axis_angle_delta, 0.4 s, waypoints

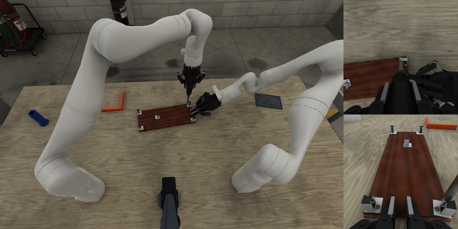R 433 -162 37, -15 85 -50, 98 17 0, 13. L 494 -126 182, 0 0 -100, 0 -100 0, 28. Camera -90 -4 813, 55 -3 -84, -5 -100 0

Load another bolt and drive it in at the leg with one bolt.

right position: 0.1 0.0 -0.1; rotation: -0.97 0.00 -0.26 0.4; gripper: 1.3
left position: 0.1 -0.1 -0.1; rotation: -0.08 0.96 -0.28 0.1; gripper: 0.0
